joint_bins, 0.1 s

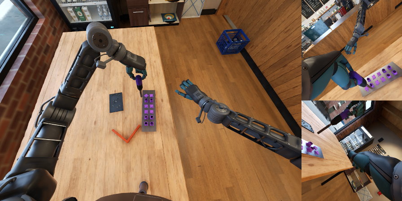R joints 70 66 -97 120 -8 -24 65, 555 -168 146, 59 10 -80, 54 69 48, 0, tips 64 95 80, 23 80 105, 5 84 111, -13 78 106. L joints 55 30 -35 100 82 -95 -28, 518 104 287, 0 0 -100, -15 99 0, 14, tips 15 -26 124, 16 -65 125, 7 -45 63, -11 -43 56. Torso joints 316. Base. Head 7 66. Camera 219 7 698, 41 5 -91, 12 -99 0

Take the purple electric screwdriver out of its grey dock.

123 124 132 129 116 127 126 0 128 128 128 128 128 128 128 128 128 128 128 128 129 126 126 125 127 129 125 0 128 128 128 128 128 128 128 128 128 128 128 128 128 128 128 128 128 128
